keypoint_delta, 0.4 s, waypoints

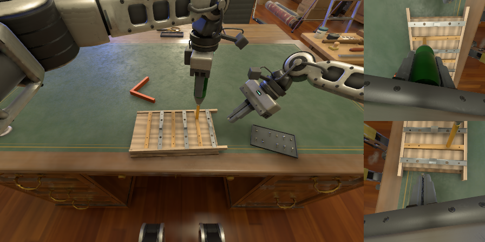R 162 363 317, -61 78 -12, -29 -8 95, 2. L 53 279 363, 0 100 0, -20 0 -98, 38. Base. Head 0 50. Camera 455, 0 77 64, 100 0 0

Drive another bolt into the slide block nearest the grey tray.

R479509500465473519474476512 L500505500508500537492500463 E500500
